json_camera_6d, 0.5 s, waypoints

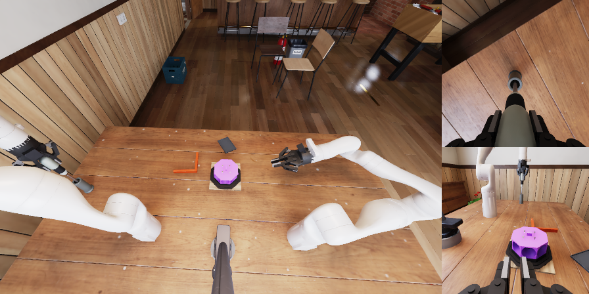R 262 72 758, -96 25 13, -12 -79 60, 12. L -699 68 666, 0 62 79, 54 -66 52, 34. Camera 819, 0 -62 -79
{"right": {"position": [0.262, 0.072, 0.758], "rotation": [-0.252, -0.564, -0.787, -0.122, -0.788, 0.604], "gripper": 0.012}, "left": {"position": [-0.699, 0.068, 0.666], "rotation": [-0.839, -0.428, 0.337, 0.545, -0.660, 0.518], "gripper": 0.034}}

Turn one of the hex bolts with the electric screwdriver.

{"right": {"position": [0.262, 0.072, 0.758], "rotation": [-0.255, -0.564, -0.785, -0.121, -0.787, 0.605], "gripper": 0.012}, "left": {"position": [-0.640, 0.038, 0.642], "rotation": [-0.903, -0.336, 0.268, 0.430, -0.707, 0.562], "gripper": 0.000}}
